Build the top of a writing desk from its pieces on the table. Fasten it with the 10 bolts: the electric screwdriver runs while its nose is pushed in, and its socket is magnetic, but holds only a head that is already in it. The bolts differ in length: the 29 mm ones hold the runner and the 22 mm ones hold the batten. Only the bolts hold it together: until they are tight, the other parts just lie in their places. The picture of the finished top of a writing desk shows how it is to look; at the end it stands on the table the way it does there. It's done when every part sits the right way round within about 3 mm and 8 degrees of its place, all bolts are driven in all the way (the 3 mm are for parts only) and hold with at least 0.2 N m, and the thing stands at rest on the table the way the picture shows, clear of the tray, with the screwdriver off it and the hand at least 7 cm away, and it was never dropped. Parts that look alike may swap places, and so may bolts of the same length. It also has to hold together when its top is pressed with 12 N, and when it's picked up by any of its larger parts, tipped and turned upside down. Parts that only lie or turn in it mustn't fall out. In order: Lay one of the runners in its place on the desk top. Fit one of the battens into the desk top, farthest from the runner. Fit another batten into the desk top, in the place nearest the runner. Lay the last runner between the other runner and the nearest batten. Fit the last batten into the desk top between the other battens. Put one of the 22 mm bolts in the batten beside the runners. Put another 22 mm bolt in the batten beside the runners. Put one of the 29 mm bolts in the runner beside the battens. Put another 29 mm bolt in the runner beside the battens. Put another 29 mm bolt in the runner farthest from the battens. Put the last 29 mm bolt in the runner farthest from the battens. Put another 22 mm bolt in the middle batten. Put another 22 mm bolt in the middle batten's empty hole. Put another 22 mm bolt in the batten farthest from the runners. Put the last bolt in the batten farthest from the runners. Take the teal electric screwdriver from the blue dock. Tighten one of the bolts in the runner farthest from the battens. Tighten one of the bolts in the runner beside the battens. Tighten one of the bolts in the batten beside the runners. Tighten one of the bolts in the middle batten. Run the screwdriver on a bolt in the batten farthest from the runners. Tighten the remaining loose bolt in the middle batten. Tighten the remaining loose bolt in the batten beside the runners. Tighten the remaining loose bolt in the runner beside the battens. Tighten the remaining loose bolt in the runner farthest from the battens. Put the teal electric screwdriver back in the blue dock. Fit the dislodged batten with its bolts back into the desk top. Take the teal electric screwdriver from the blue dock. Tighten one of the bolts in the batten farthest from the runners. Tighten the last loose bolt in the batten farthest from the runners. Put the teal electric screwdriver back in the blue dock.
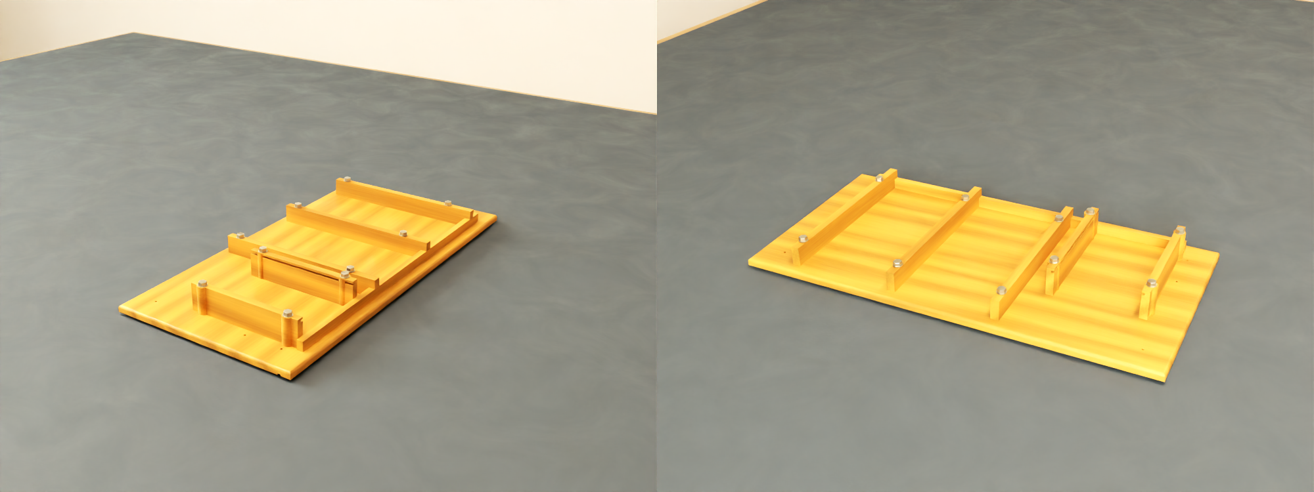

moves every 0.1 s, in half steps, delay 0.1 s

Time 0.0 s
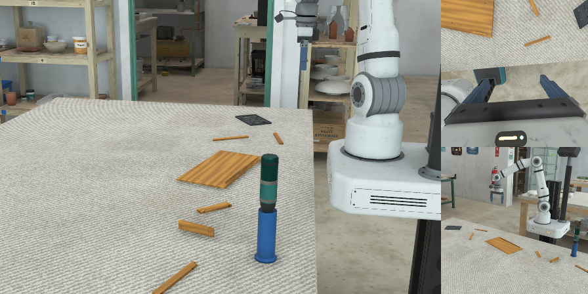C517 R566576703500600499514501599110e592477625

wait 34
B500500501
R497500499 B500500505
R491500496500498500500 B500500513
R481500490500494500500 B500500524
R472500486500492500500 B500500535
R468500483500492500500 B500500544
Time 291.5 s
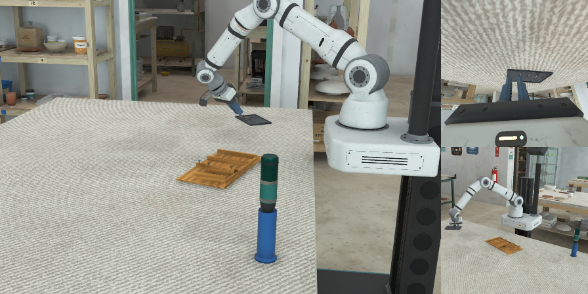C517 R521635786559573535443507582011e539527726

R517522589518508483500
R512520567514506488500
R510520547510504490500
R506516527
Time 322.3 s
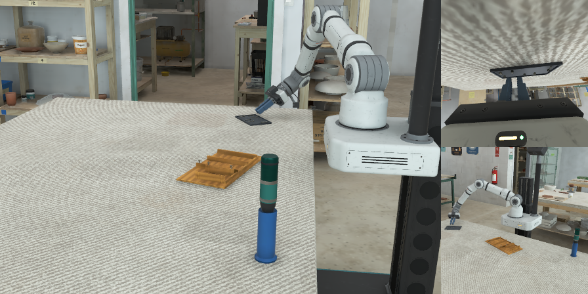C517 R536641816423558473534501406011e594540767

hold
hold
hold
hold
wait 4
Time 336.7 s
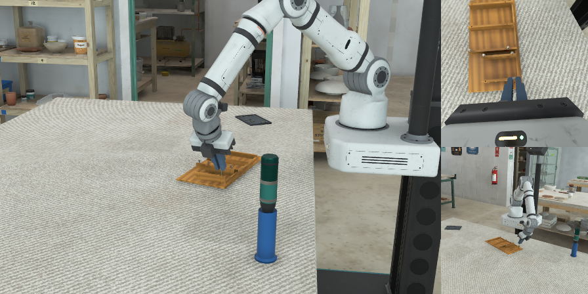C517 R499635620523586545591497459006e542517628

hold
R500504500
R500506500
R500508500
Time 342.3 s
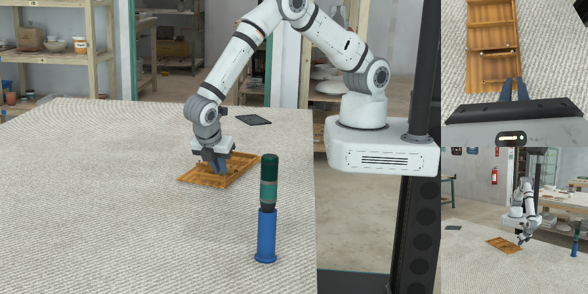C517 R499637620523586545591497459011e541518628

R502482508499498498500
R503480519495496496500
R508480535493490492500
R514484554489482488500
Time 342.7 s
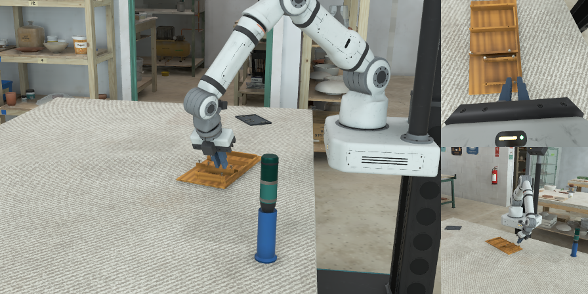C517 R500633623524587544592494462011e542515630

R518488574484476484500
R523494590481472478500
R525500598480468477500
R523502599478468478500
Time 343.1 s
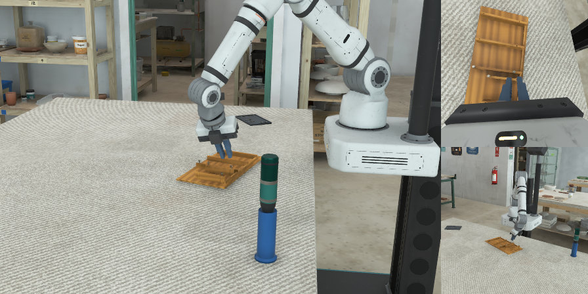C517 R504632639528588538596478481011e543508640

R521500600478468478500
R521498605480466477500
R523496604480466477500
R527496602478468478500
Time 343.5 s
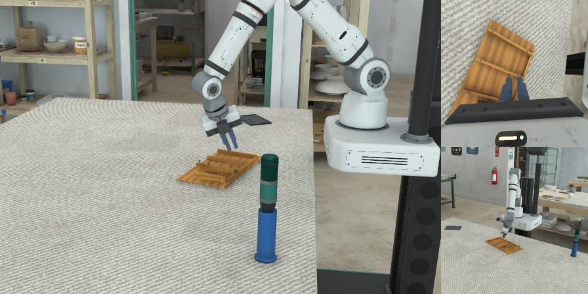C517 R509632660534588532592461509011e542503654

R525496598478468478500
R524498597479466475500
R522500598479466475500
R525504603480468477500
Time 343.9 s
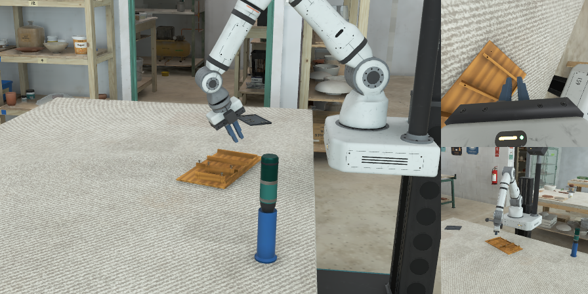C517 R515632683544586526576449540011e541502671

R528502604480468477500
R527500602480466477500
R524498601480466477500
R525498603478466478500
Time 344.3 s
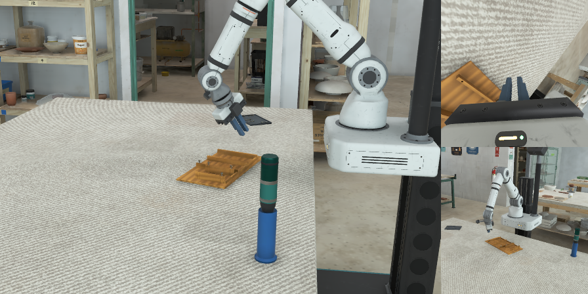C517 R521632705552582524555447565011e540503684

R525498603478466478500
R521496605480466477500
R521496607480468477500
R523496611480468477500
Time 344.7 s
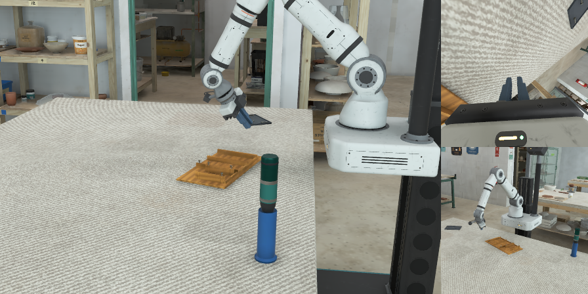C517 R527631727559577524528452583011e540507697

R526500609480466477500
R525504603480466477500
R524510601480466477500
R523514604480466477500
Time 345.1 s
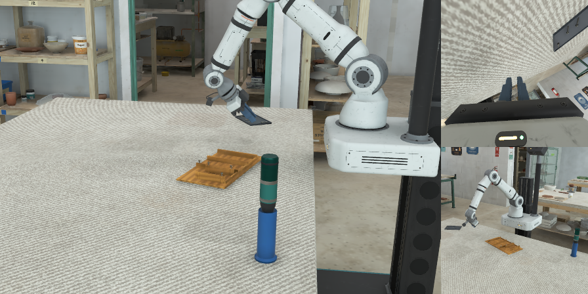C517 R533632749566570528499464593011e540512710

R523514608480466477500
R520516610481466478500
R521518607481466478500
R521520600480468477500
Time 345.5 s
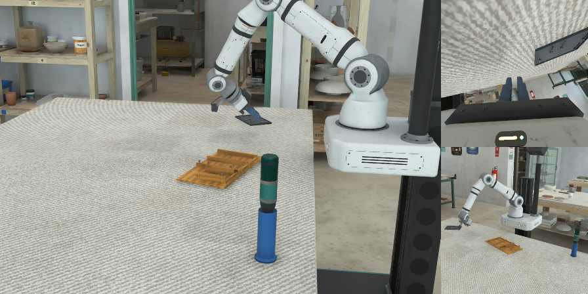C517 R538635772569564534472481594011e541521722

R519520592481470478500
R517522580486472483500
R513520561488478486500
R507520542492484490500
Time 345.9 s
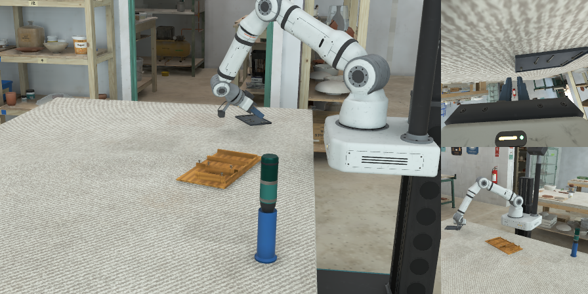C517 R543639790571558539453498588011e542529731

R501516527497490495500
R500512512
R500506504
hold
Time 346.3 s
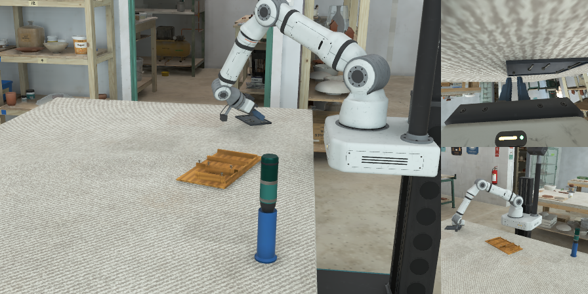C517 R543642793571557541449501586011e542532733

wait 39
R500500500
R502502499
R503506501500502500500
R504506503
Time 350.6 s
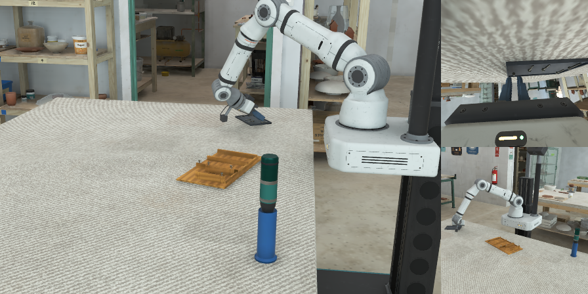C517 R543642793571557541449500586011e542532733

R504506503500504500500
R504504500
R504504500
R503502501498502501500
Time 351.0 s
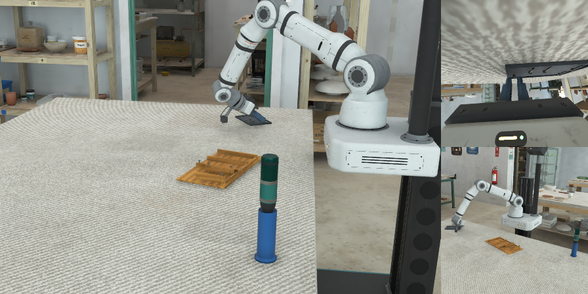C517 R544643794572557540451500587011e542534734

R499500503498512501500
R497498506500526500500
R497500506500526500500
R499502503500514500500
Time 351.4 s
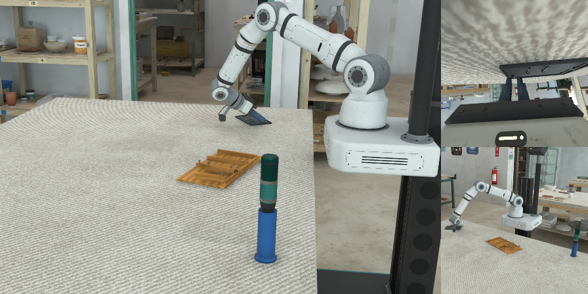C517 R544643794576558531462500593011e542536736

R500502500
R502504499500498500500
R501506502
R503506501
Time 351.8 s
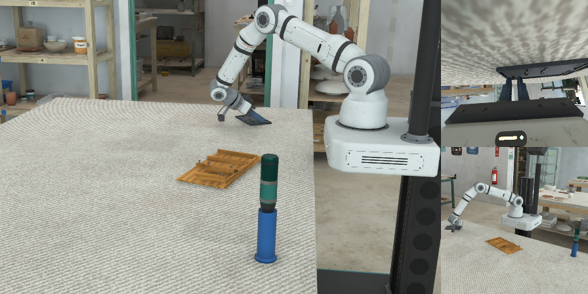C517 R544644794576558529465501594011e542539737

R503504501500500500489
hold
hold
hold
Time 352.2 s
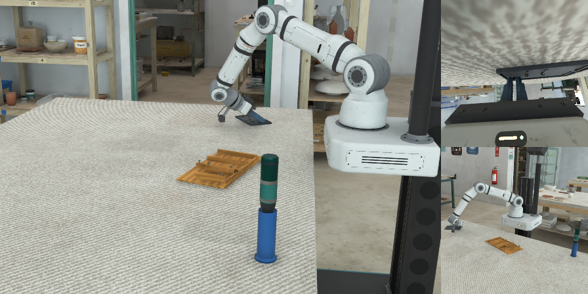C517 R544645794577558529465501594006e542539737

hold
hold
hold
R500502500
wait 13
R500498500
R498492497
R494484485497496502500
R489476467493494504500
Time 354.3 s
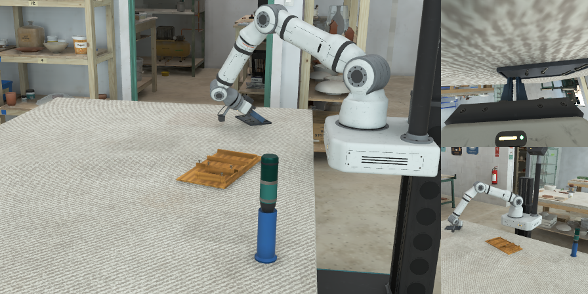C517 R544643793576558529464501593006e542537736

R480470447489492509500
R473470430483490511500
R468472417480488513500
R467474407479486516500
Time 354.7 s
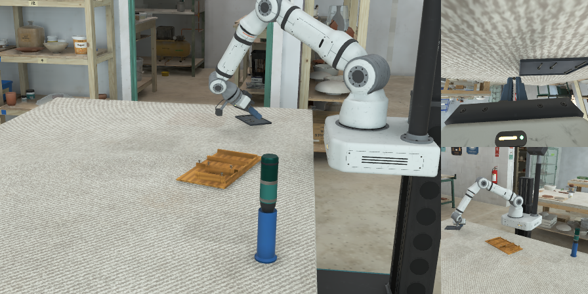C517 R539638782570565528457507590006e542528730

R467474404477486517500
R467472404476486515500
R465474403476486515500
R463480400477486517500
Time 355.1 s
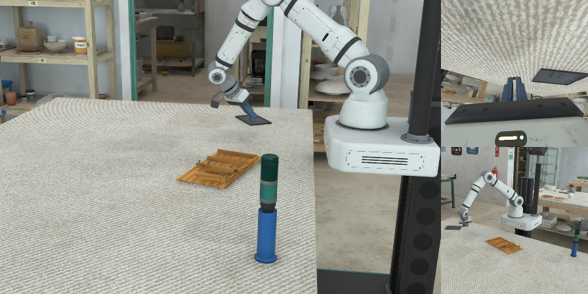C517 R531632759558578523445516582006e544511715

R463488397476486518500
R466494393475484516500
R466496393476484515500
R464496394477486517500
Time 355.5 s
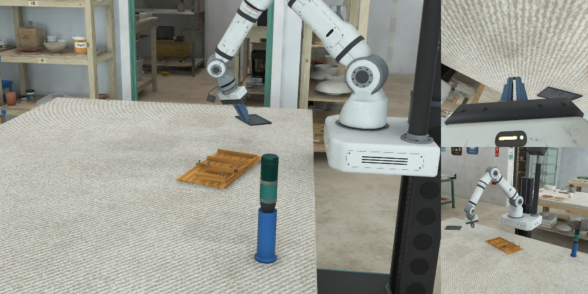C517 R525630739547587516435521573006e546505707

R462496395476486518500
R460496394475484516500
R458496395475484516500
R462498398475486516500
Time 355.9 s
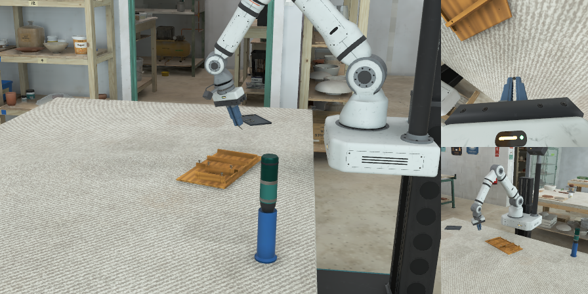C517 R516630717535594506425524561006e548499697

R463500397476486518500
R462500395476484518500
R463500392475484516500
R463498392475484516500
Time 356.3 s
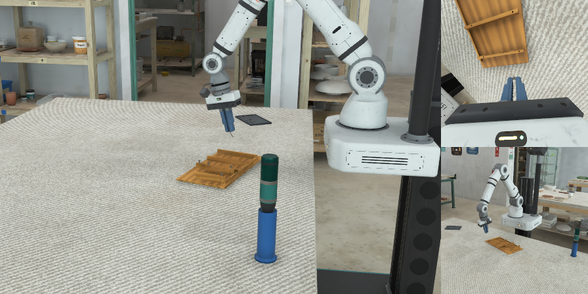C517 R508630692522597491414523546006e548497687

R464498394476484518500
R463496397476484518500
R460496399476484518500
R458498395475486516500
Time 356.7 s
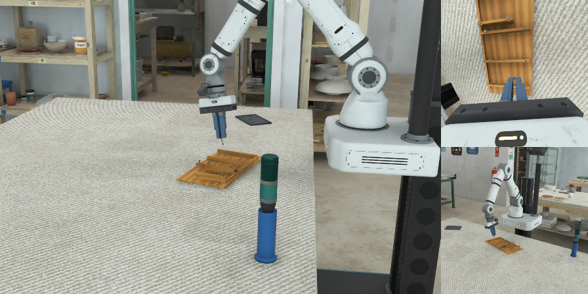C517 R501629672513597479408520533006e548496681

R457498393475486516500
R457498393476484518500
R460498394476484518500
R462500395477484517500
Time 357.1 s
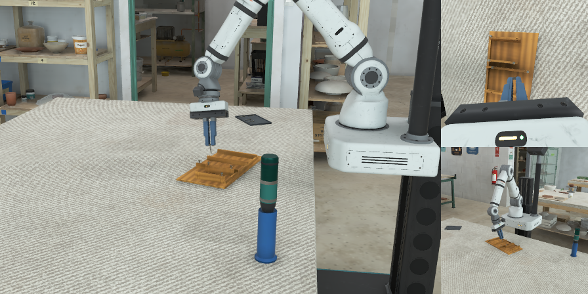C517 R491629647504592462402512518006e544499672

R468504406478486514500
R474510421480488513500
R480512443485492510500
R488514461490496506500
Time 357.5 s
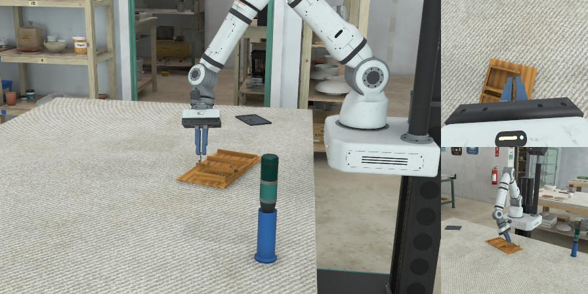C517 R486630631500587451401505509006e541502667

R493512479495498503500
R499512494
hold
hold
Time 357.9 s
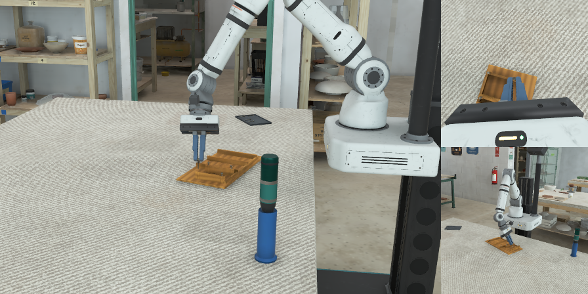C517 R485633627499586448400503507006e538505665

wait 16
R500502500
R500504500
R501506502
R501506502
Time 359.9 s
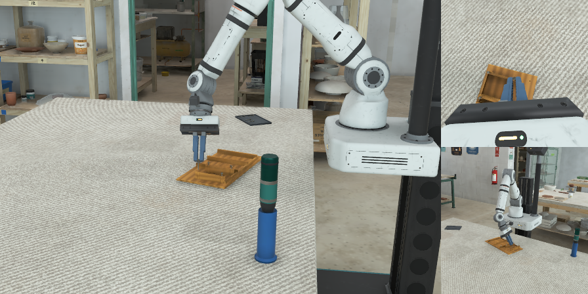C517 R485633628499586448400503507006e538506665

R500506500
R500506500
R500504500
R500504500
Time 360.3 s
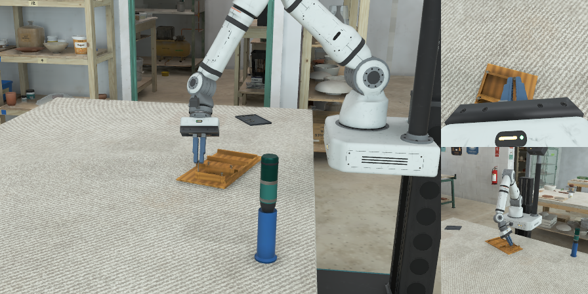C517 R485634628499586448400503507006e537506665

R500504500
R500506500
R500506500
R500506500
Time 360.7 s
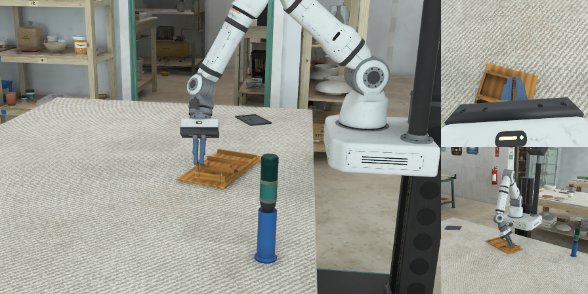C517 R485636628499586448400503507006e536507665

R500508500
R500510500
R500510500
R500510500
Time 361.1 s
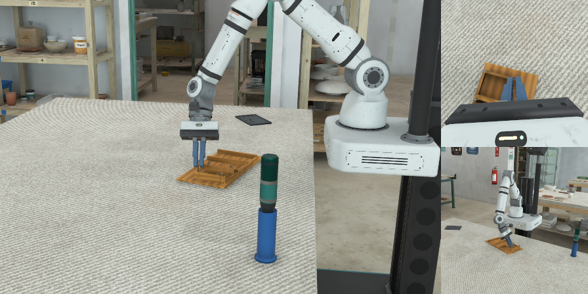C517 R485637628499586448400503507006e536508665

R503510501
R503508501
R500506500
R500506500
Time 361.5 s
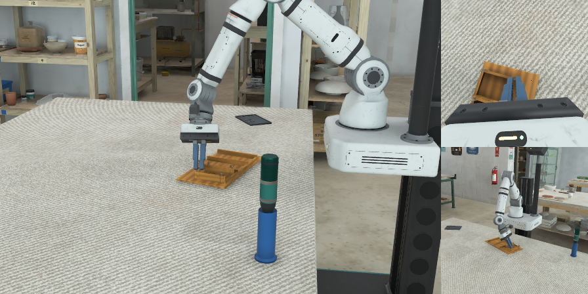C517 R485639628499586448400503507006e535509665

hold
R499502498
R501500497
R502500499
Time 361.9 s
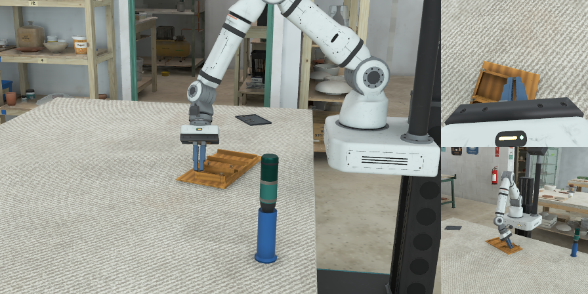C517 R485640628499586448400503507006e534510665

hold
R501500502
R499500503
R498500501
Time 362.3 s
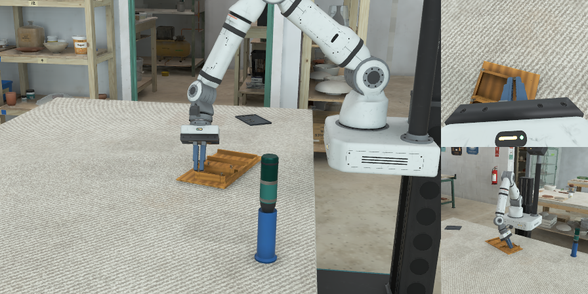C517 R485640628499585448400503507006e534510665

hold
R500502500
hold
hold
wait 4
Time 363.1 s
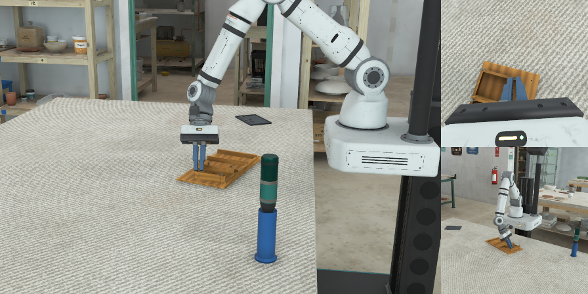C517 R485640628499585448400503507006e534510665

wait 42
R500502500500500500515
R500502500500500500505
hold
hold
hold
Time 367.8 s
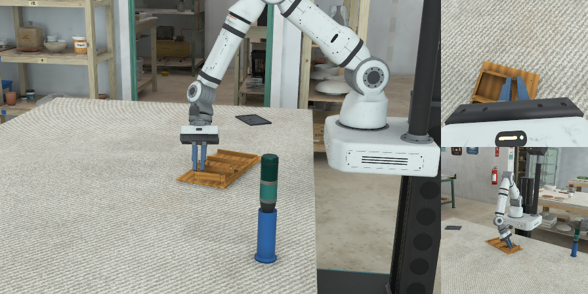C517 R485640628499585448400503507011e534510665

R502494499
R500486500
R499480498
R499480498
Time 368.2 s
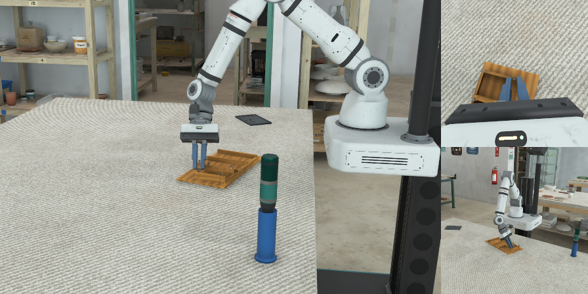C517 R485639628499585448400503507011e535509665

R499484498
R500484500
R503482510499504498500
R509478520499512494500
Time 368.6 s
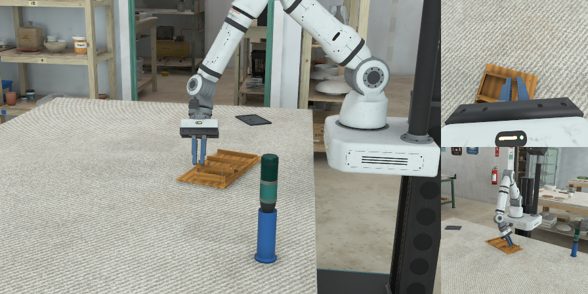C517 R485635628499585448400503508011e537507665

R515480540496526489500
R520484557493536483500
R524492576492546477500
R526496588490556474500
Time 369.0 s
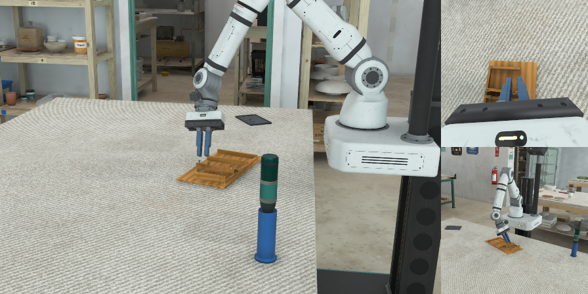C517 R488631637496584445405514528011e540503671

R528500596489560472500
R530502600490560469500
R529502598490560469500
R530502595488560470500
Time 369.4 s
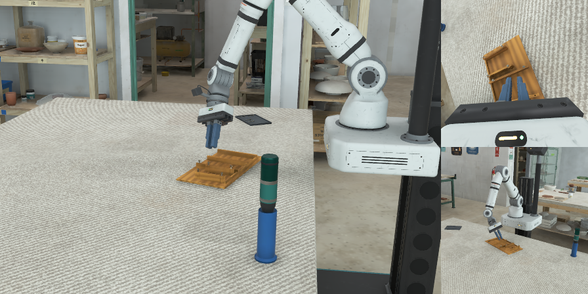C517 R494631657489581442431535563011e543501684

R527502595486560471500
R524504597484560470500
R521504596482558471500
R522502593482558471500
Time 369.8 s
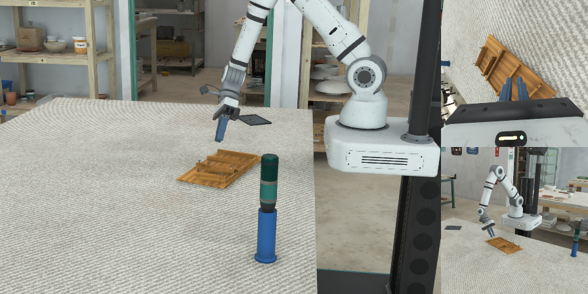C517 R498631677480577440474555580011e547500698

R525498591482558471500
R529496589480558472500
R531500593480558472500
R529502598478558473500
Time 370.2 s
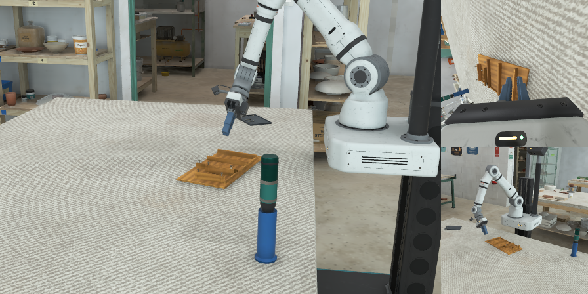C517 R504630699468574440526567569011e554502714

R528502601476556472500
R530500600474556473500
R530498600474556473500
R531496597472556474500
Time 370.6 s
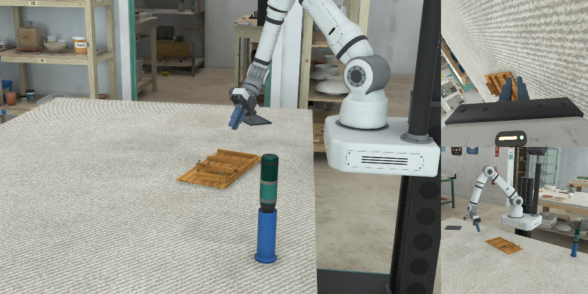C517 R509630719459570442559569542011e560504725

R529498598470556475500
R527498602471556477500
R526500605470556478500
R529500605470556478500
